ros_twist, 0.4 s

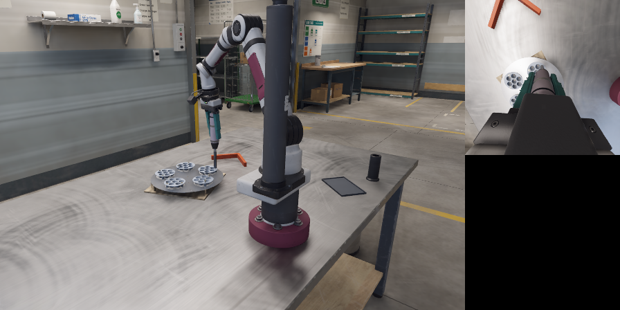R 392 -163 179, -2 -12 -99, -98 20 0, 32. Camera -425 704 510, 61 -72 -33, -77 -64 -1

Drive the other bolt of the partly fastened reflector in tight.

twist: {linear: {x: 0.000, y: 0.001, z: -0.003}, angular: {x: 0.00, y: 0.00, z: 0.00}}
gripper: {position: 0.000}
